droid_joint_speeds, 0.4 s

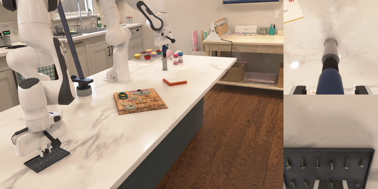R joints -19 20 -16 147 23 15 -50, 396 -642 44, 0 0 -100, -12 -99 0, 9. L joints -6 -16 -60 153 -24 38 -58, 245 727 185, 0 0 -100, -21 -98 -1, 64. Camera 1167 -1151 567, -50 80 -35, 86 51 -6

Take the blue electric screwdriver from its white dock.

[-0.15, 0.17, 0.16, -0.06, 0.11, -0.11, -0.16, 0.88, 0.00, 0.00, 0.00, 0.00, 0.00, 0.00, 0.00, 0.20]
